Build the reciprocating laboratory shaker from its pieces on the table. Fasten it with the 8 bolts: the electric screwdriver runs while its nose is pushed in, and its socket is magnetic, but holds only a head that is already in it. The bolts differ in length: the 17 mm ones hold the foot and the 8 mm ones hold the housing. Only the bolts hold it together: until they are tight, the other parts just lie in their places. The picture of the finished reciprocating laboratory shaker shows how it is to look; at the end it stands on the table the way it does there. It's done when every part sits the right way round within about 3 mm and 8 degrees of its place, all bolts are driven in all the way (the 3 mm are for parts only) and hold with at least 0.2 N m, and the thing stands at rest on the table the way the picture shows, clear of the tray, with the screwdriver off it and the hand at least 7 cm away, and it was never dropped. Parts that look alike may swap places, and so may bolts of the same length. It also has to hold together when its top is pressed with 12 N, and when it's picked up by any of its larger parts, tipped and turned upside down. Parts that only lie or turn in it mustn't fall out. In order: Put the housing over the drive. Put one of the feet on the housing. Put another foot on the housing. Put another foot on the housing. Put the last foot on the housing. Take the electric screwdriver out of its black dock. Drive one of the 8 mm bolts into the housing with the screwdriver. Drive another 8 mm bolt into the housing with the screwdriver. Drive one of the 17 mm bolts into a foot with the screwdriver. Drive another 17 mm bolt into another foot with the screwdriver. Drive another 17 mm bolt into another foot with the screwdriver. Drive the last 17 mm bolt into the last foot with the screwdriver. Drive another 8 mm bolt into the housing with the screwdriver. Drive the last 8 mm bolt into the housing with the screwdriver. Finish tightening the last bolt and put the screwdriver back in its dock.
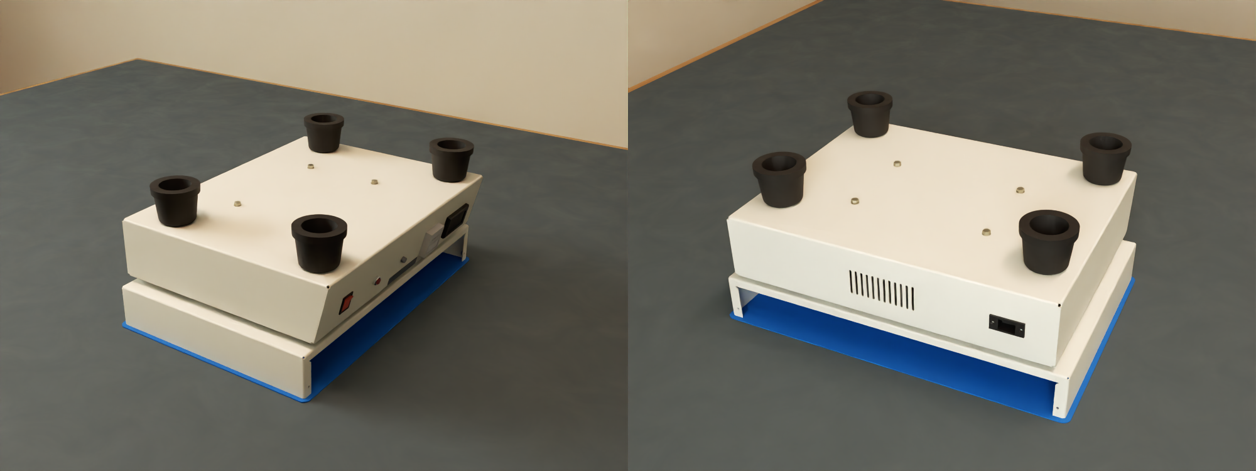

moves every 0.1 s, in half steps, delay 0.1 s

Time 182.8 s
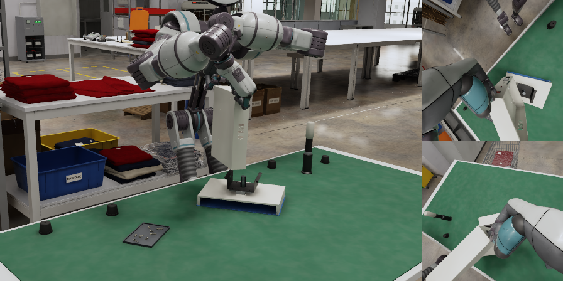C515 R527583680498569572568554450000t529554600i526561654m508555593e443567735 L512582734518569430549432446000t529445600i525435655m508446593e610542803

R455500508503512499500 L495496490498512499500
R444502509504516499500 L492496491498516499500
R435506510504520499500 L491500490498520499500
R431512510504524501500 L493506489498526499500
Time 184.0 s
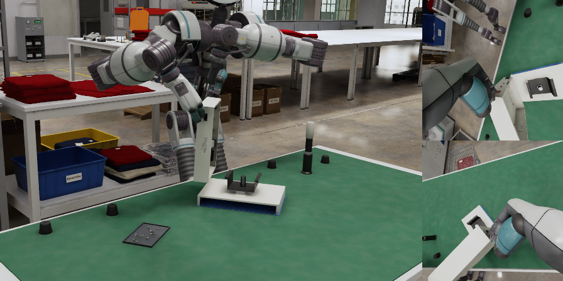C515 R494598679533567567537556426000t529555600i526561654m508555593e400573753 L508595734482572433517435426000t529445600i524432656m508446593e612553804

R487538519503508499500 L507530485496508501500i504521492
R492530516502504501500 L503524486496506501500e502508501
R499524516502502501500 L498518487
R504514514 L498510487
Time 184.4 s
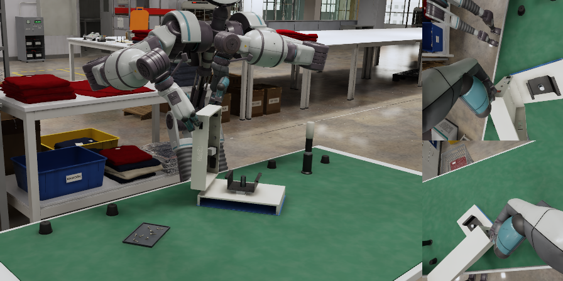C515 R492604680537567565532556424000t529555600i526561654m508555593e396574756 L508602734479572434513435425000t529445600i527432656m508446593e613556805

R506508513 L500502487
Li501520492
hold
hold
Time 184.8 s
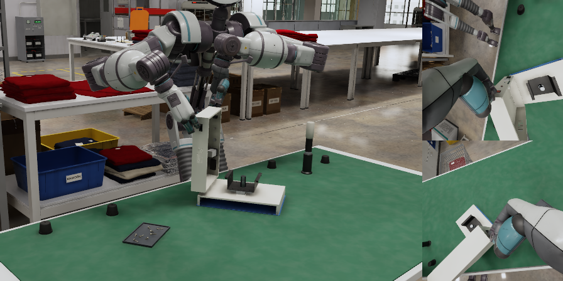C515 R492605680537567565532556424000t529555600i526561654m508555593e396574756 L509602734479572434512435425000t529445600i524433656m508446593e613556805

hold
hold
hold
hold
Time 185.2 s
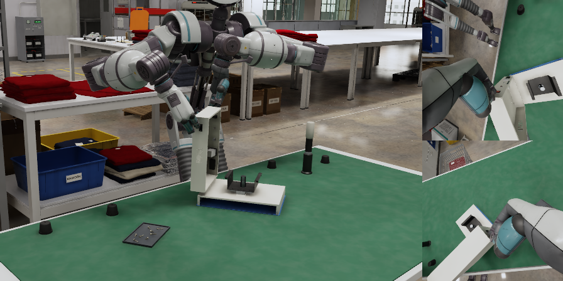C515 R492605680537567565532556424000t529555600i526561654m508555593e396574756 L509602734479572434512435425000t529445600i524433656m508446593e613556805

hold
hold
hold
hold
